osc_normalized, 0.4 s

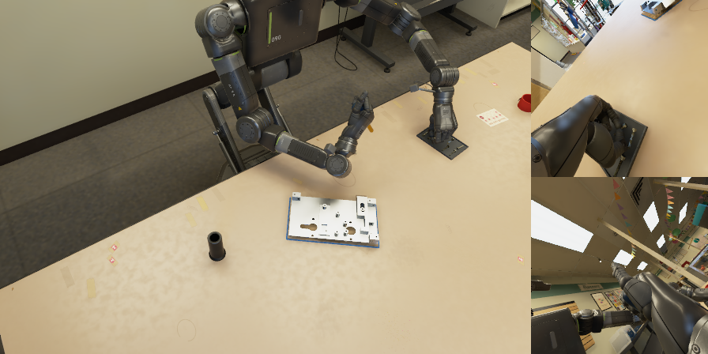R 374 41 248, -87 32 38, 49 69 54, 0, tips 67 94 79, 21 46 83, 5 40 80, -12 36 75, -29 46 77. L 509 342 -1, -1 1 -100, -88 48 1, 0, tips 18 -37 106, 19 -52 107, 7 -44 68, -10 -41 61, -22 -40 55. Base. Camera 1072 -720 1057, -54 35 -77, 54 84 0

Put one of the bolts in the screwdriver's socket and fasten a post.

[0.000, 0.000, 0.000, 0.000, 0.000, 0.000, 1.00, 0.000, 0.000, 0.000, 0.000, 0.000, 0.000, 0.000, 0.000, 0.000, 0.000, 0.000, 0.000, 0.000, 0.000, 0.000, 0.000, -0.001, 0.048, 0.000, 0.000, 0.000, 1.00, 0.000, 0.000, 0.000, 0.000, 0.000, 0.000, 0.000, 0.000, 0.000, 0.000, 0.000, 0.000, 0.000, 0.000, 0.000, 0.000, 0.000, 0.000]
